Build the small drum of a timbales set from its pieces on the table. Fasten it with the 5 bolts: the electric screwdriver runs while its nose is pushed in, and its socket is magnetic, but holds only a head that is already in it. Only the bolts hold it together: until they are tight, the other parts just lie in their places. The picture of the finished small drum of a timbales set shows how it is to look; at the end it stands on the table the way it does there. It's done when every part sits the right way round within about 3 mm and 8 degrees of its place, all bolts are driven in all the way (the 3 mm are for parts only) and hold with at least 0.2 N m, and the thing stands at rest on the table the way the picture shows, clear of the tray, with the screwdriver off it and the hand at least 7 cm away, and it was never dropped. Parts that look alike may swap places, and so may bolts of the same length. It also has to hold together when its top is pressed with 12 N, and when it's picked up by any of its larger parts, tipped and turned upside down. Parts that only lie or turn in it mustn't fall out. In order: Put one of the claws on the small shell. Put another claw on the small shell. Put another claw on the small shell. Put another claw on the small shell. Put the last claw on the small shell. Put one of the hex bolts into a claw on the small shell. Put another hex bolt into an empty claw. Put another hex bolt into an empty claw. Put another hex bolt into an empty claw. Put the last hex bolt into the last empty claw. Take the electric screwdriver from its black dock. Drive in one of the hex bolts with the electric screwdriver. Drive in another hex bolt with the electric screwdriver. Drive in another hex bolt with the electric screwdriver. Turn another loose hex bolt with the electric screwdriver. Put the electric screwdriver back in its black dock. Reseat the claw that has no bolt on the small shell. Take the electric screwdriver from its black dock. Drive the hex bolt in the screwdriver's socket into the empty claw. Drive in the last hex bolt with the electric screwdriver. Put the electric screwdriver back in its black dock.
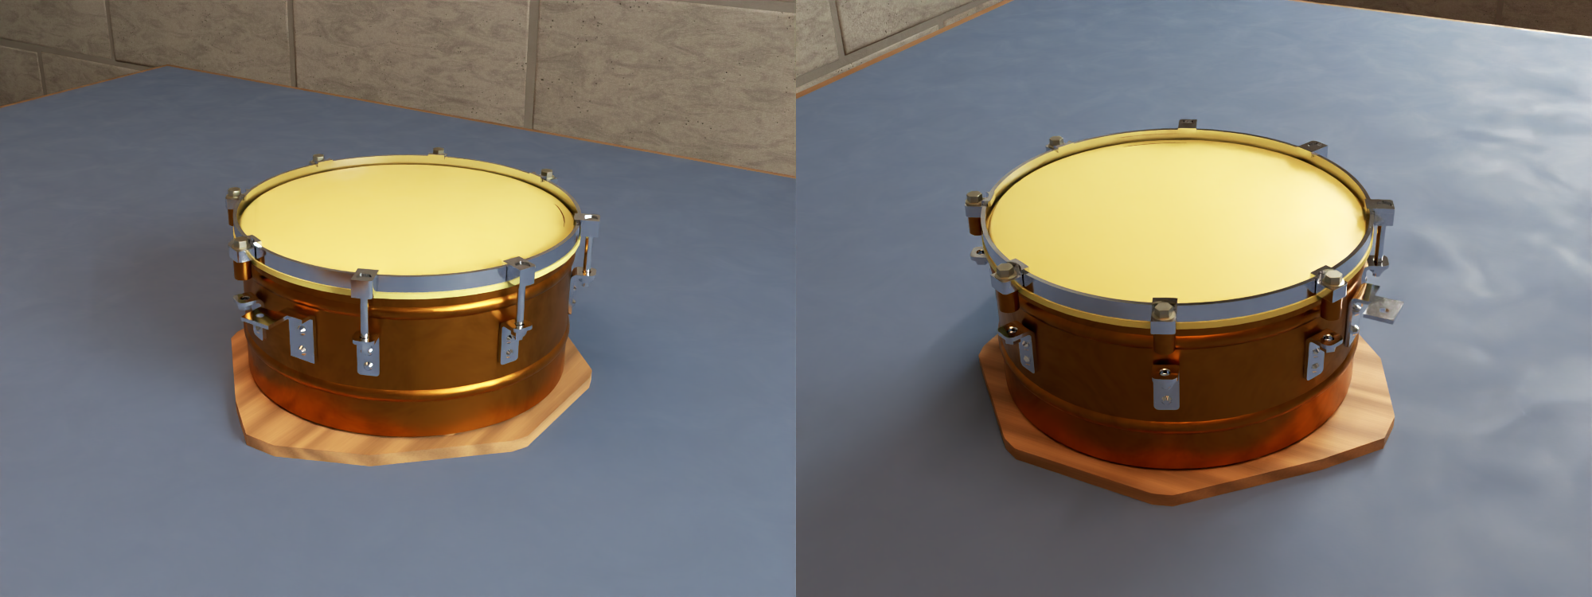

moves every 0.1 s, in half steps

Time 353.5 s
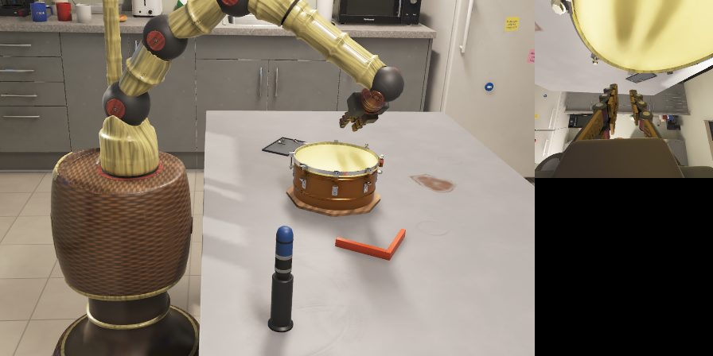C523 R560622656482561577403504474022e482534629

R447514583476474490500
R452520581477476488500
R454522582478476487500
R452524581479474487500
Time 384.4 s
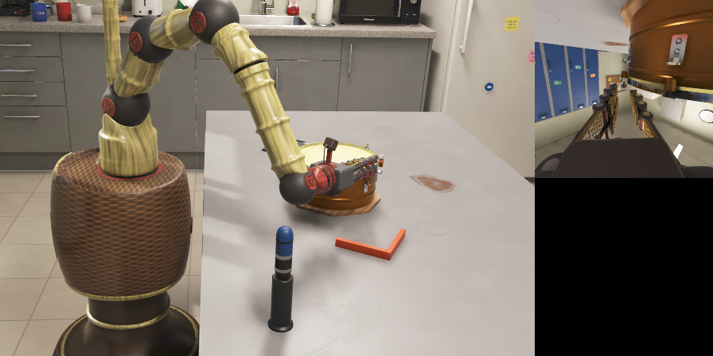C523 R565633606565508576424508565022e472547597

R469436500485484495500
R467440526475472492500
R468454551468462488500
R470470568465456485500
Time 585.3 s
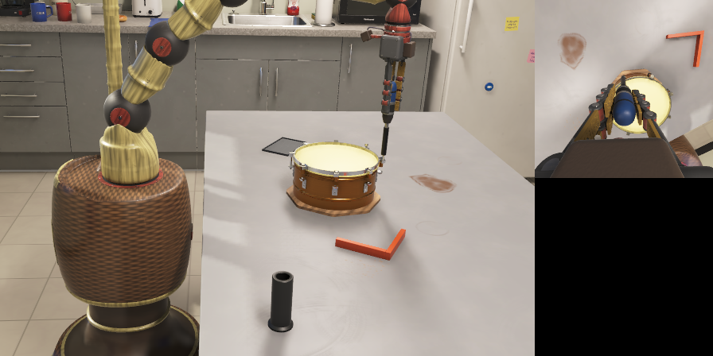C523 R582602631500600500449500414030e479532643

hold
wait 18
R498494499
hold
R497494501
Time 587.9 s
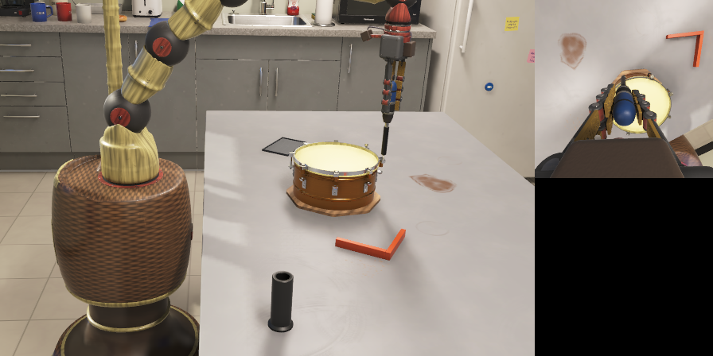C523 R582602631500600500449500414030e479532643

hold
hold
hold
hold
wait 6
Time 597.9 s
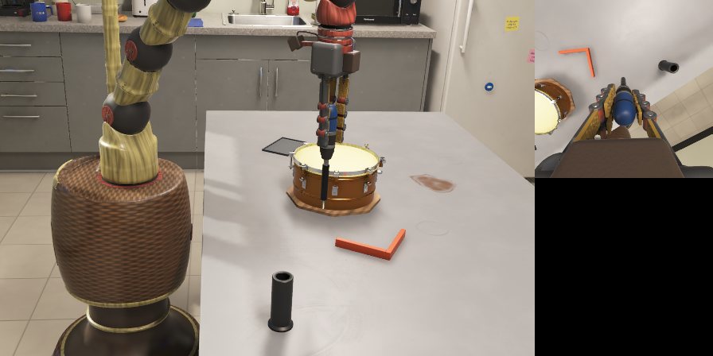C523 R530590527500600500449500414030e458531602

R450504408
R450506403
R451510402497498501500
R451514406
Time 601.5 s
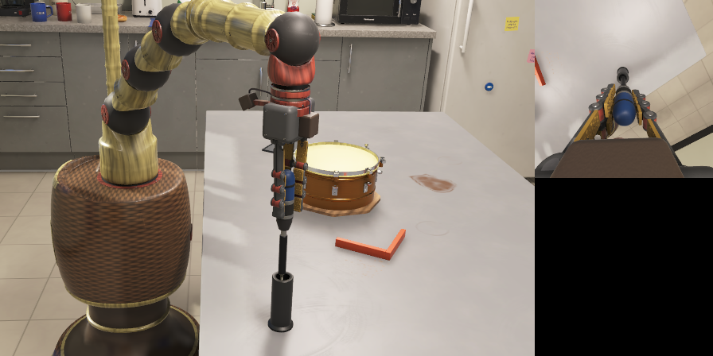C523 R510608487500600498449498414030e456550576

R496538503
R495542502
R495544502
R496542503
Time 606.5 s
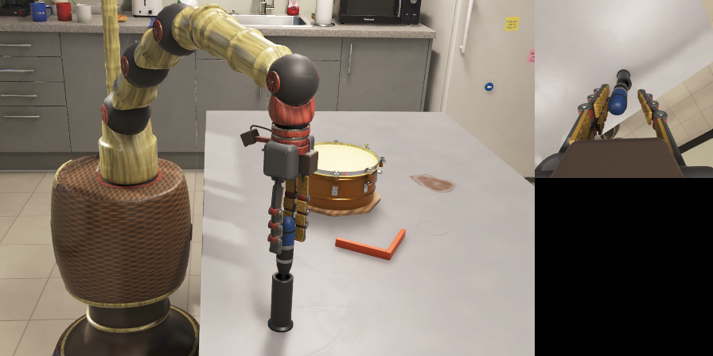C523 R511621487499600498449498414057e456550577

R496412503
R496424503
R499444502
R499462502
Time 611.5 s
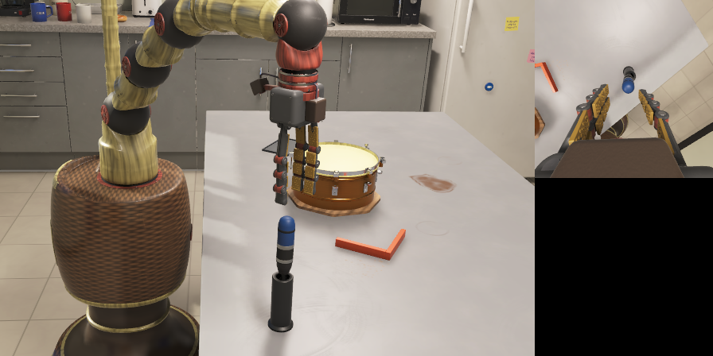C523 R515602494500600498437499422051e457545581

R536494581500540500500
R534502584500542500500
R536504583501540498500
R538500584501540498500
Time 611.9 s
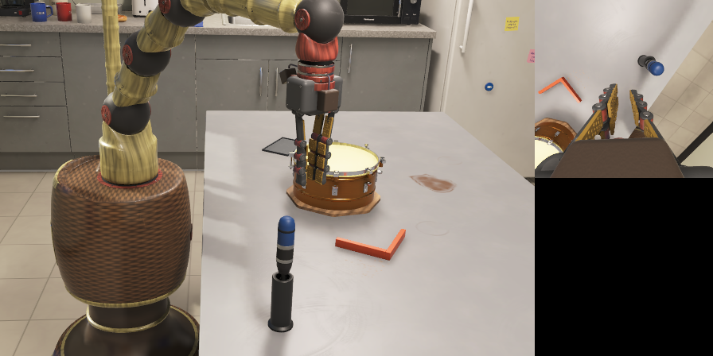C523 R523603512500600498417498445023e457536593

R540502585501540498500
R542506586501538498500
R540506585501538498500
R538506584501538498500
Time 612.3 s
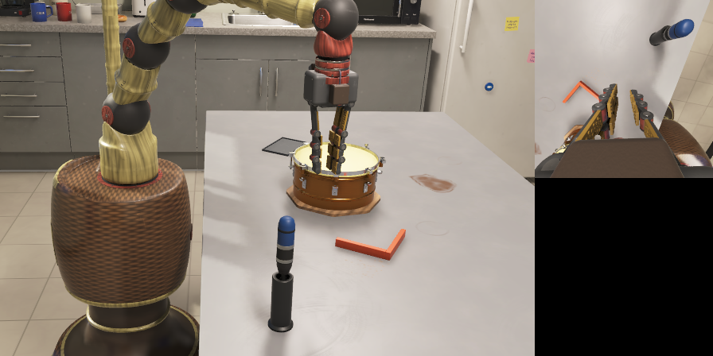C523 R533604530500600498404499471023e458531603

R539508582501538498500
R540510581501536498500
R542510581501536498500
R545508585501538498500
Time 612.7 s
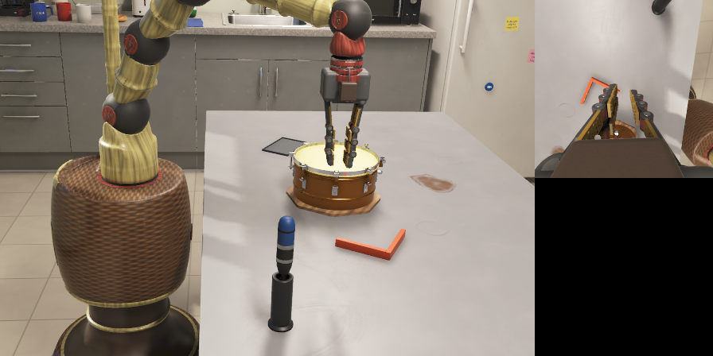C523 R542607548500600498400500499023e459528611

R544508587501538498500
R543510589501536498500
R541510588503536499500
R539508587503536499500
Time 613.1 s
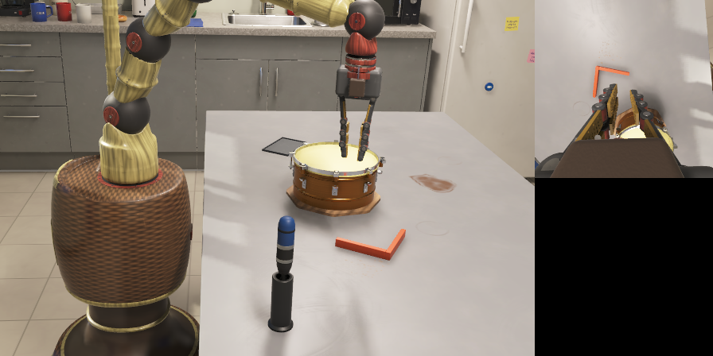C523 R552610567500600499404500527023e462527619

R540510585501538498500
R539512587501538498500
R539516587501536498500
R539518587500536500500
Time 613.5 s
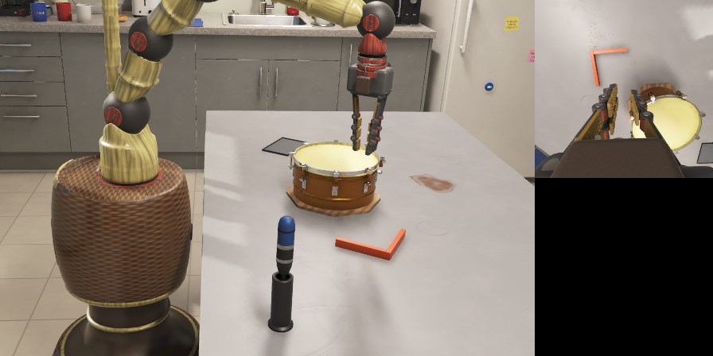C523 R562614586500600499415501553023e466528626

R538518584500536500500
R539518582501536498500
R539518582501536498500
R542520586501538498500
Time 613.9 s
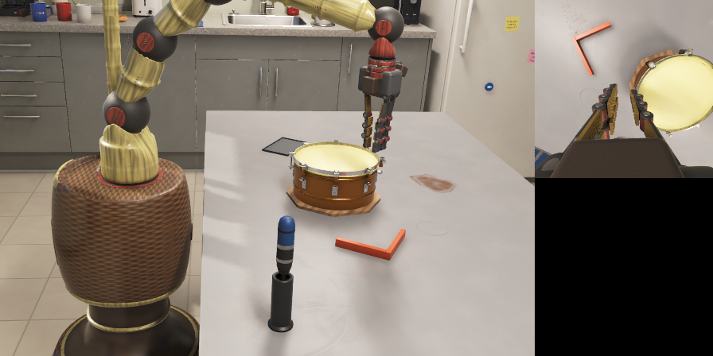C523 R571618604500600499432500574023e472530632

R543522589501538498500
R539522587501536498500
R535526582501536498500
R534526575501534498500
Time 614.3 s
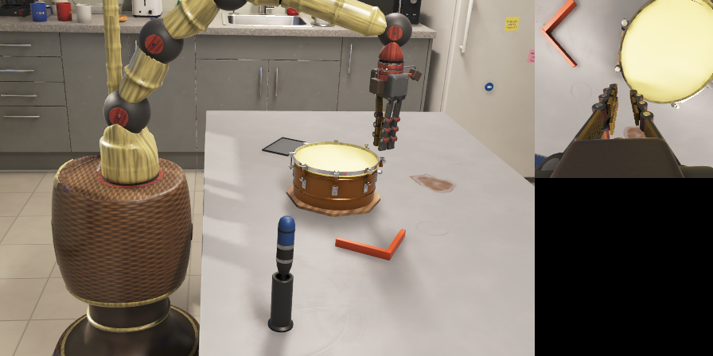C523 R580624622500600500456500590023e478534639

R528528564503528499500
R524526550503520499500
R512524530501512498500
R504520515
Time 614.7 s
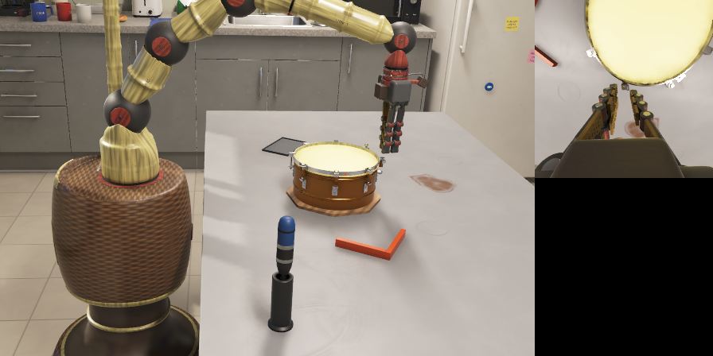C523 R586631633500600500471500596023e483538643

R497510505
hold
hold
hold
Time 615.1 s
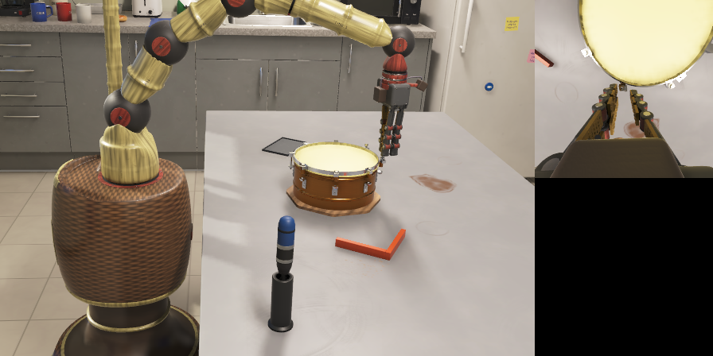C523 R586632634500600500471500596023e483538643

hold
hold
hold
hold
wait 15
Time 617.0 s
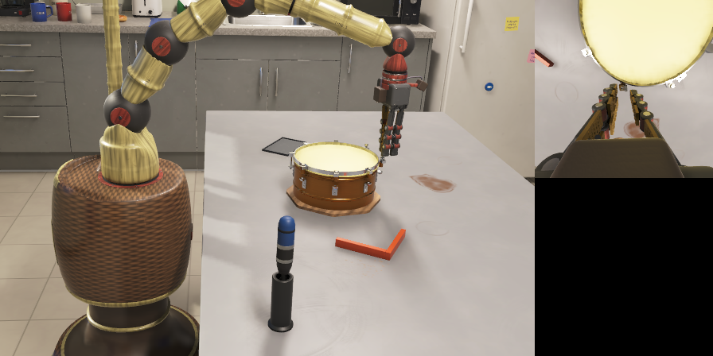C523 R586632634500600501471500596023e483538643

hold
hold
hold
hold
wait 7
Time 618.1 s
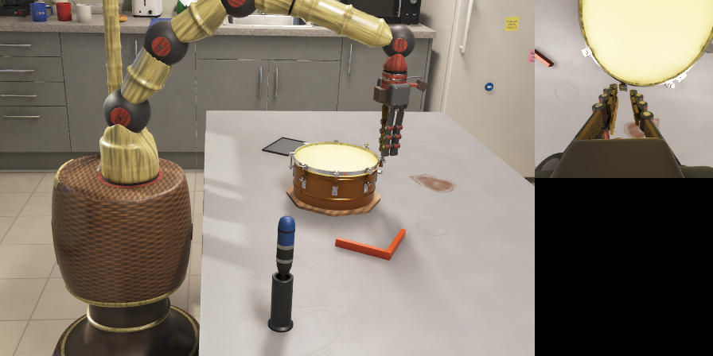C523 R586632634500600501471500596023e483538643

hold
hold
hold
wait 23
R498500499
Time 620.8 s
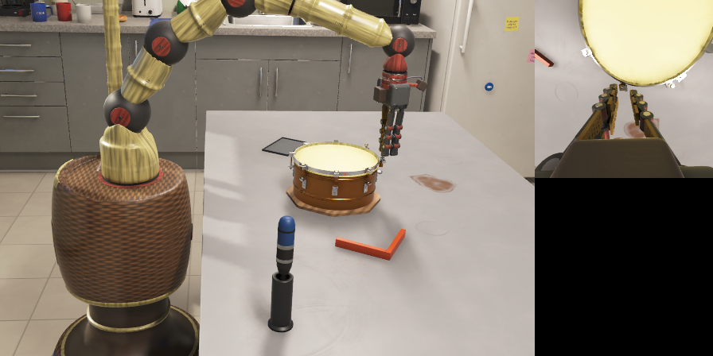C523 R586632634500600501471500596023e483538643

R498502499
R498506499500502500500
R498506499
R498506499
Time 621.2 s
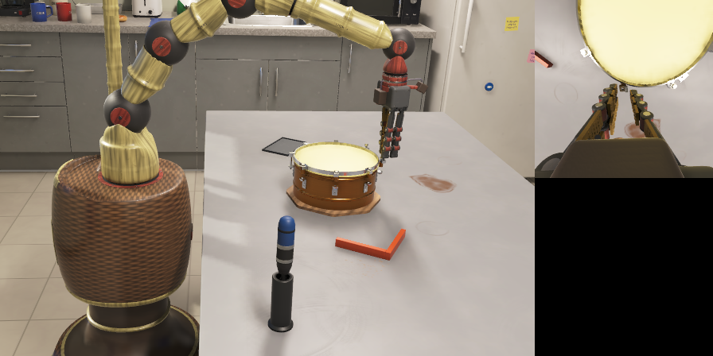C523 R586634633500600501472499596023e484539643

R497506501
R497506501
R497506501
R498504499
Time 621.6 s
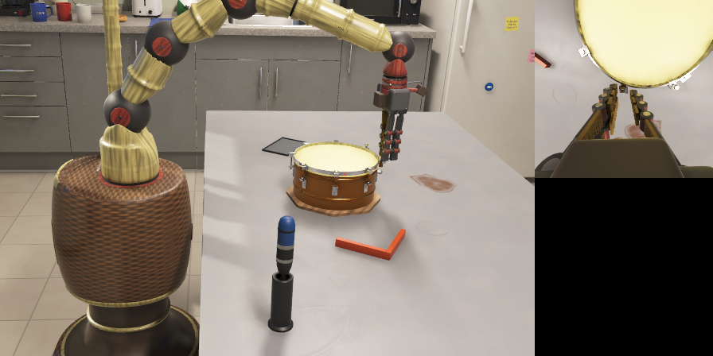C523 R586636634500600501472499596023e484539643

R496504498
R496502498
R498502499
R497500501
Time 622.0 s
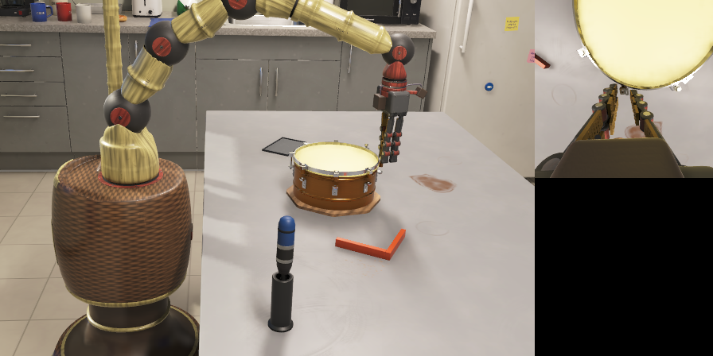C523 R586637633500600501472499596023e484540643

hold
hold
hold
hold
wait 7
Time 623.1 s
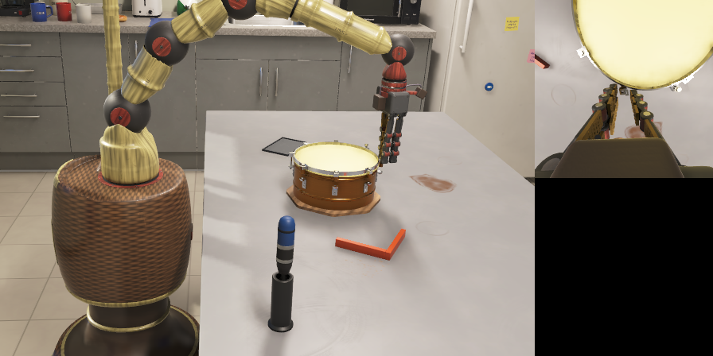C523 R586638633500600501472500596023e484540643

hold
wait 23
R498498499
R498500499501500498477
hold
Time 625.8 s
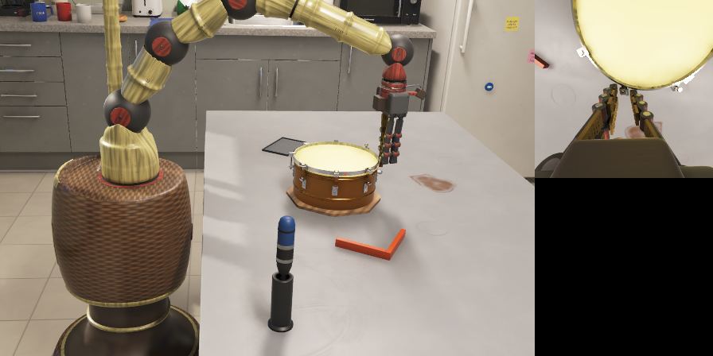C523 R586638633501600501472499596023e484540643

R498498499500500500500
hold
hold
R497496501
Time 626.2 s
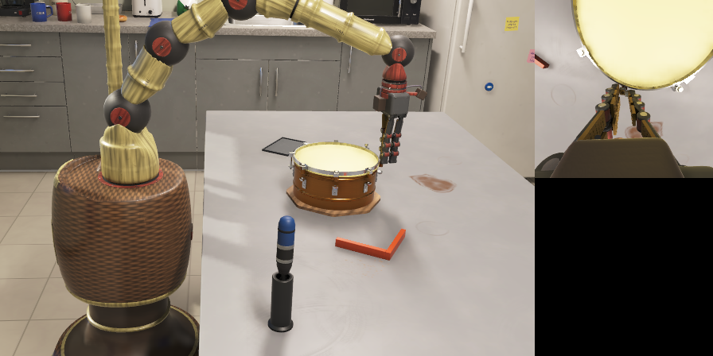C523 R586638633500600501472499596015e484540642

hold
hold
hold
hold
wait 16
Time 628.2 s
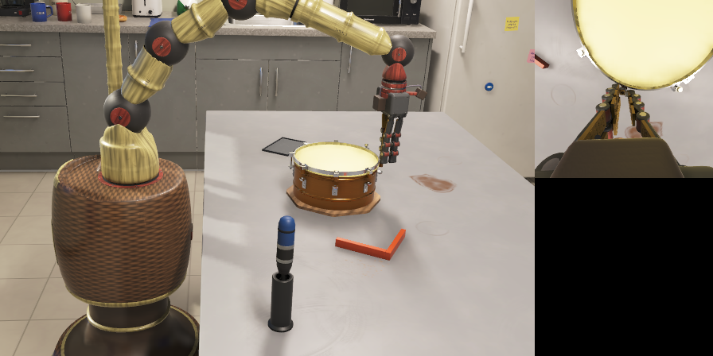C523 R586638633500600501472499596014e484540642

hold
hold
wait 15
R497488501500498500500
R497470501500496500500
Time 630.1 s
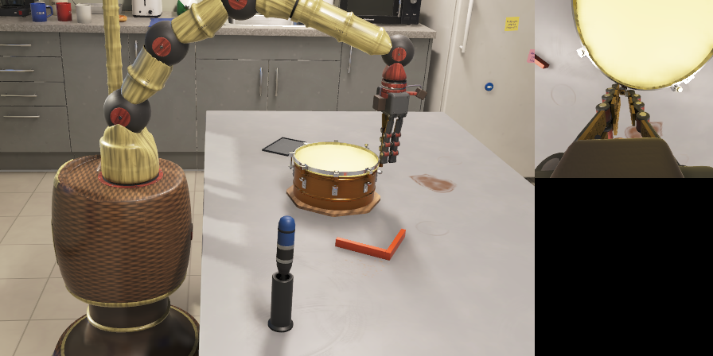C523 R586638633500600501471499596014e484540643

R490460502500480500500
R473466504500452500500
R457480505500430500500
R452488507500422500500
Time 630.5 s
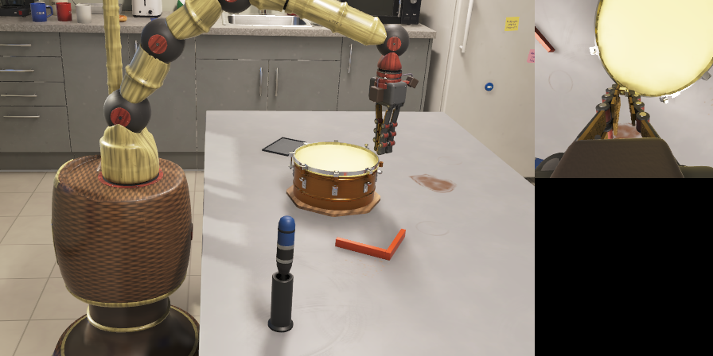C523 R581631634501600500442500582014e479535643

R452492507500420500500
R449494508499420502500
R452498507501426503500
R459502506502436501500
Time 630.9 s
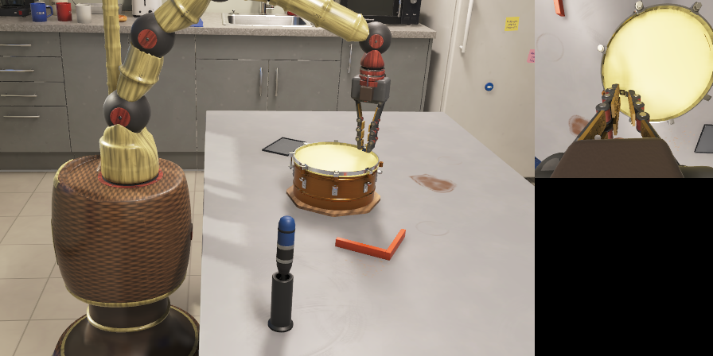C523 R570631636500600500407500536014e470529644

R469508504500450500500
R479516503500470500500
R488514501499486502500
R496506500
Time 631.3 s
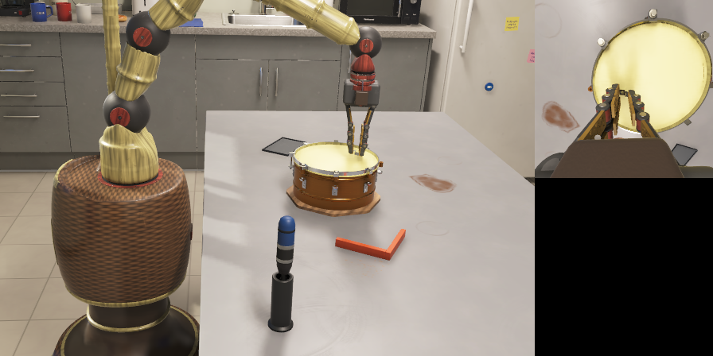C523 R565634636500600500401500511014e468528645

hold
hold
hold
hold
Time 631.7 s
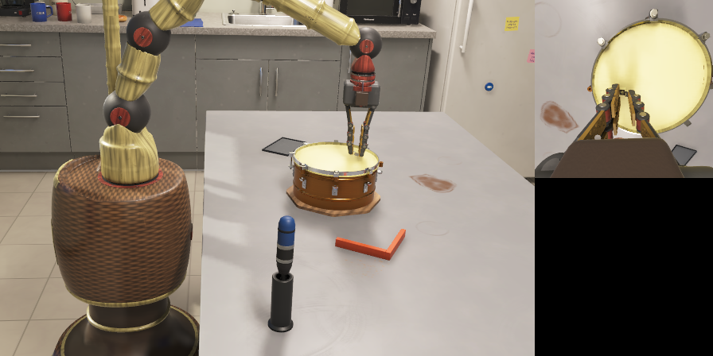C523 R565634637500600500401500511014e468528645

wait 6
R499498497
R499500497
R499502497501500498500
R497504496
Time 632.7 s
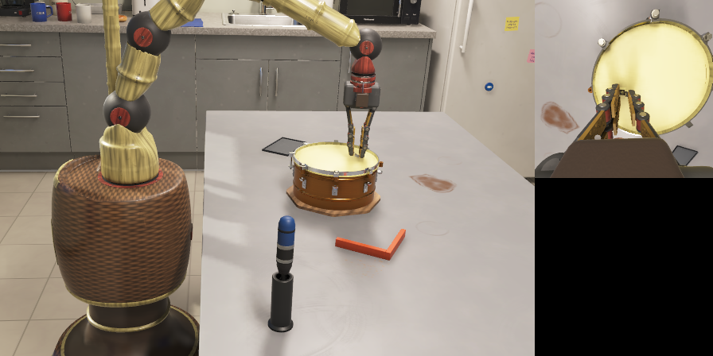C523 R565635636501600500401501511014e468528645

R496504498
R497502501
R497504501
R497504501
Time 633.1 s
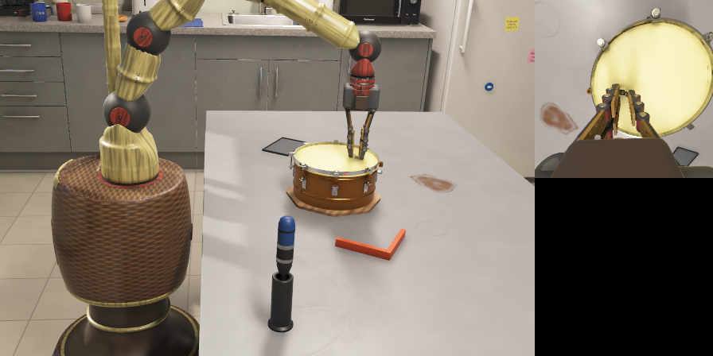C523 R565637636501600500401501511014e468528644

R497504501
R498496499
hold
hold
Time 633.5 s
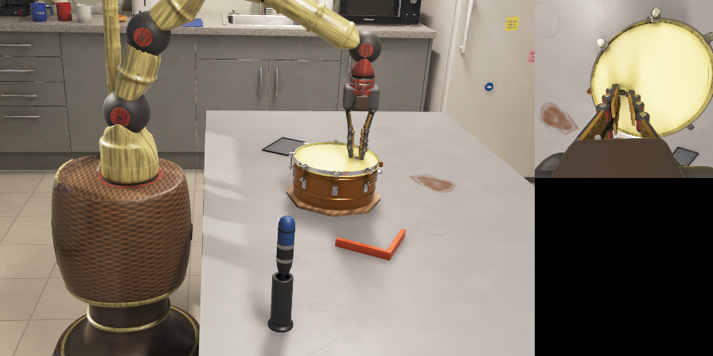C523 R565637636501600500401501511014e468528644

hold
hold
hold
R497498501500500500514
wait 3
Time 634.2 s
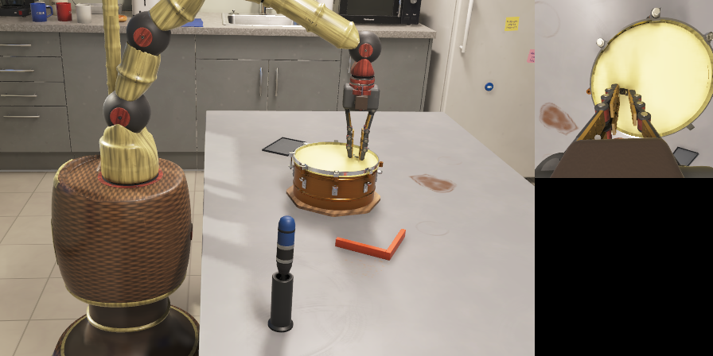C523 R565637636501600500401501511021e468528644

hold
hold
R498496499
R498496495
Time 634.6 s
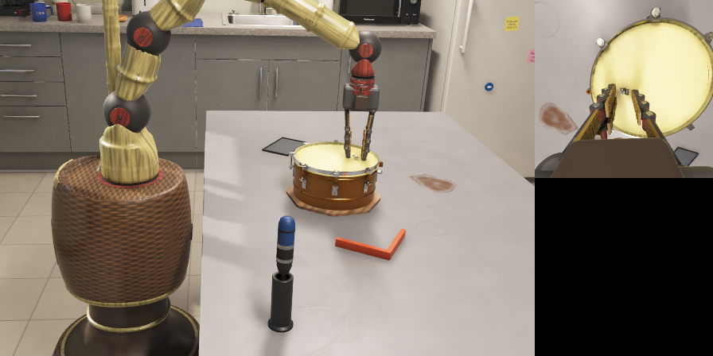C523 R565637636501600500401501511028e468528644

R499496493
R499496493
R498496495
R497496496
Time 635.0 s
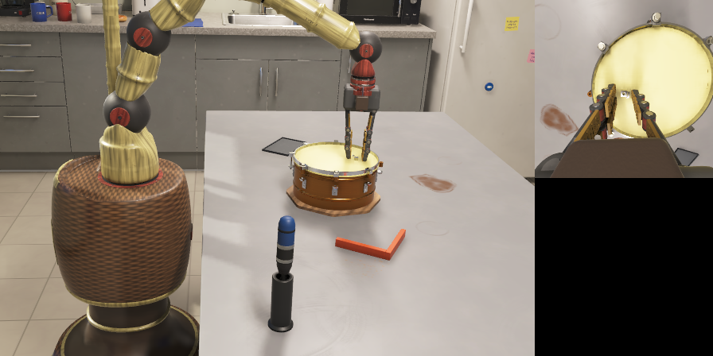C523 R565637634501600500401501511028e468528644

hold
hold
hold
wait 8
R496496498500508500500
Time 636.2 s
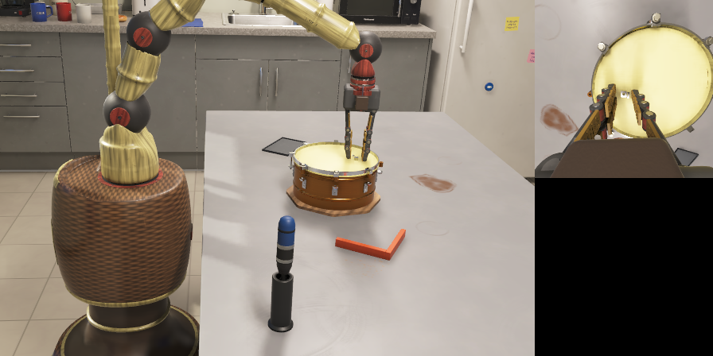C523 R565637634501600500401501511028e468528644

R495496497500514500500
R495498497500510500500
R495498497
hold
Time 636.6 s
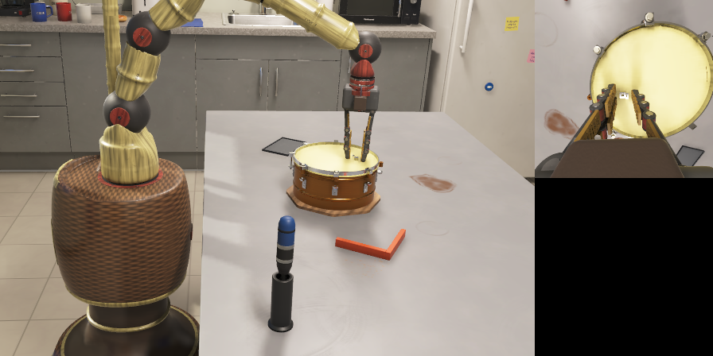C523 R564637634500600500402500518028e468528644

hold
R498496499500500500471
hold
hold
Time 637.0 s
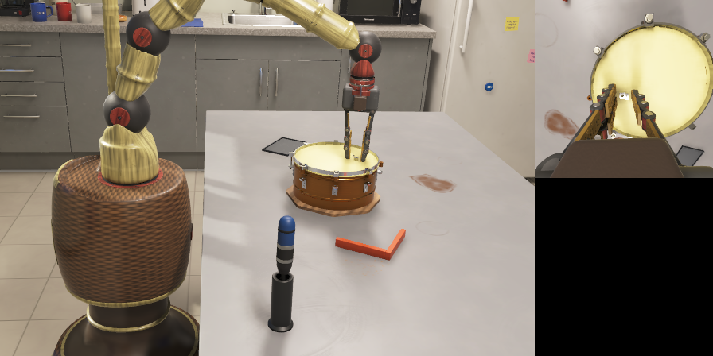C523 R564637634500600500402500518024e468528644

R497498501
hold
hold
hold
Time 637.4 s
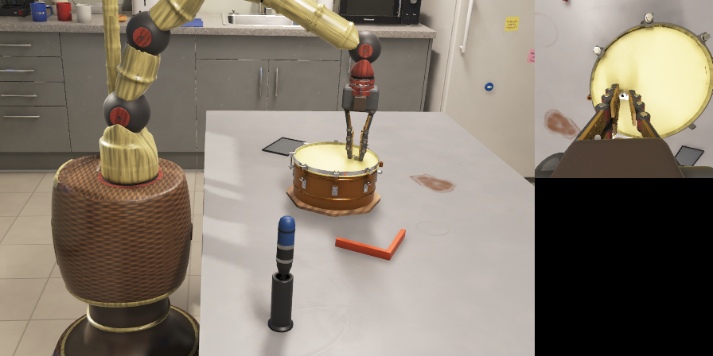C523 R564637634500600500402500518016e468528644

hold
hold
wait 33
R498496499
R503482499
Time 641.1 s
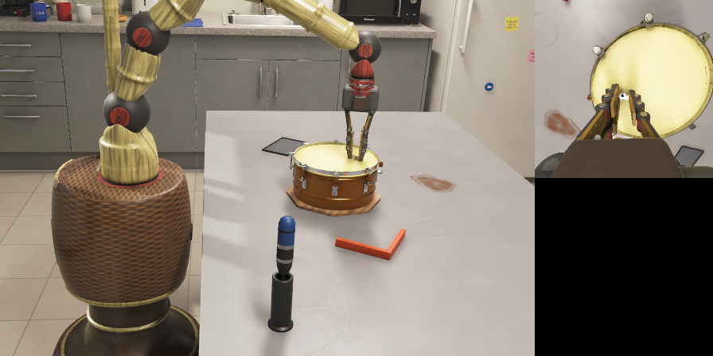C523 R564637634500600500402500518016e468528644

R513466497500498500500
R535456497500494500500
R555456497500492500500
R564472497500492500500
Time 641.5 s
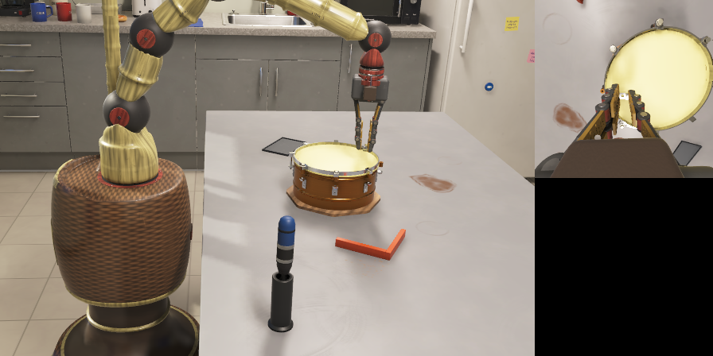C523 R571629633500600500401500514016e472530643

R560490497501494498500
R538506497501496498500
R517510497
R503508499
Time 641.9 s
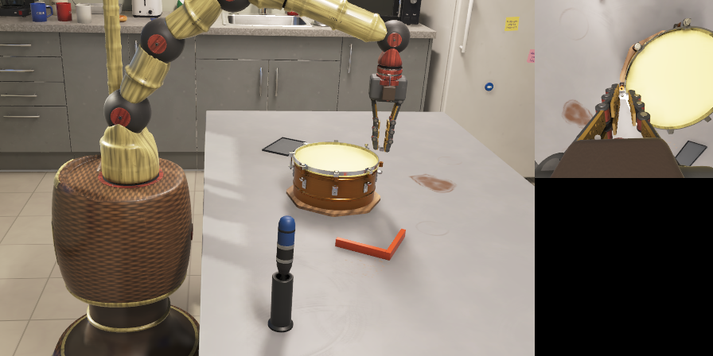C523 R581629633500600501401500511016e479535642

hold
hold
hold
hold
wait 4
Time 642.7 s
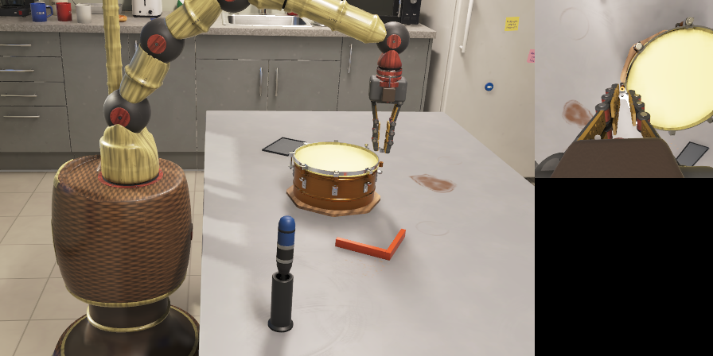C523 R581630633500600501401500511016e479535642

hold
hold
hold
hold
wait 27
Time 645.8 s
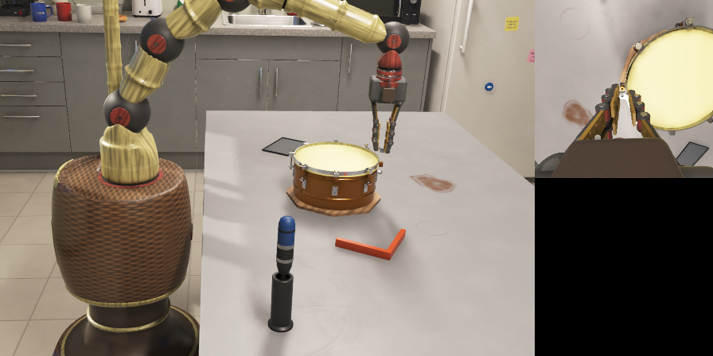C523 R581630633500600501401500511016e479535642

hold
hold
hold
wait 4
R500500500
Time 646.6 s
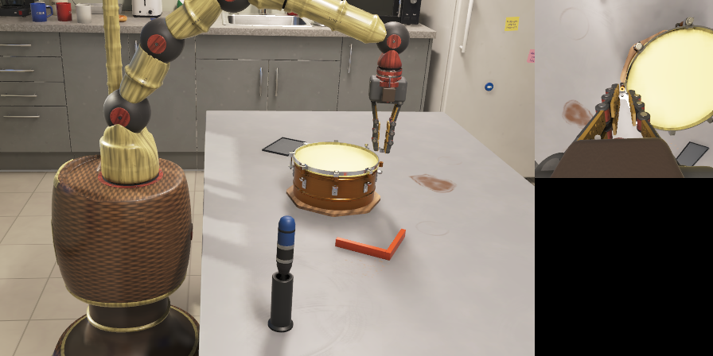C523 R581630633500600501401500511016e479535642

R503504499
R503510499
R501512498
R500512500498498499500
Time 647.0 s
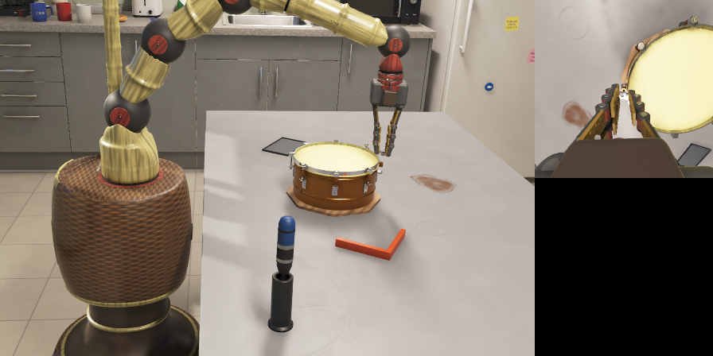C523 R582633632500600501401500511016e481537642

R499510502
R499508502
R498506499
R498504499
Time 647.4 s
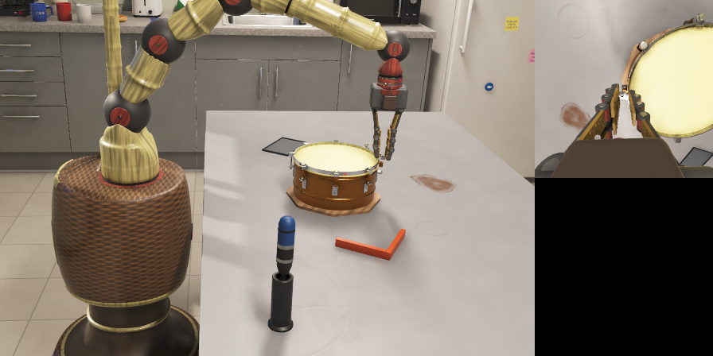C523 R582635633501600500401501510016e481537643

R496502500
R496500500
R496500500
hold
